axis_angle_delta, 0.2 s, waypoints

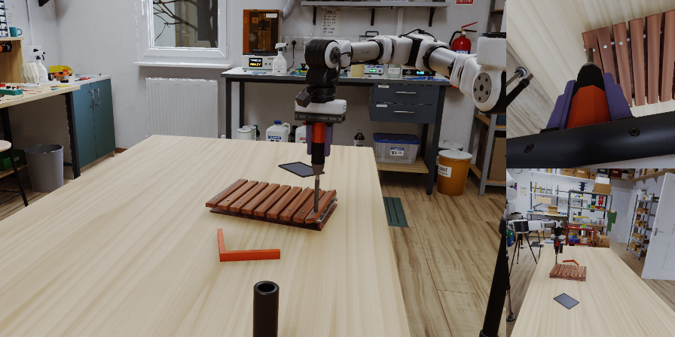R 613 -71 206, -1 0 -100, 97 -23 -1, 31. Base. Camera 604 1042 494, 14 -95 -29, -99 -15 1

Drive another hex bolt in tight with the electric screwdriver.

position: 0.1 0.1 0.2; rotation: -0.25 -0.96 0.09 0.3; gripper: 0.0
